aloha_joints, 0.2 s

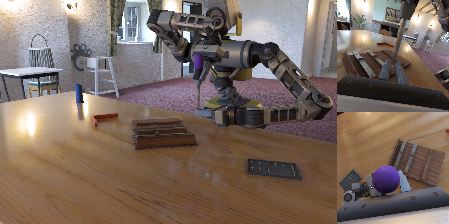R joints 119 -3 -94 95 90 -92 108, 401 82 1000, 49 -10 -87, -19 -98 0, 29. L joints 26 51 -40 102 139 -57 94, 400 93 867, 0 -100 -8, -100 0 0, 16. Torso joints 311. Base. Camera 1312 636 1151, -77 -59 -26, -61 79 0
[0.457, 0.890, -0.698, 1.774, 2.424, -0.988, 1.634, 0.14, 2.085, -0.060, -1.637, 1.658, 1.577, -1.606, 1.889, 0.26, 0.311, 0.000, 0.000, 0.000]

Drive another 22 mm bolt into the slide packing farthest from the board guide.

[0.454, 0.896, -0.692, 1.768, 2.431, -0.999, 1.629, 0.09, 2.087, -0.060, -1.635, 1.659, 1.577, -1.607, 1.889, 0.00, 0.311, 0.000, 0.000, 0.000]
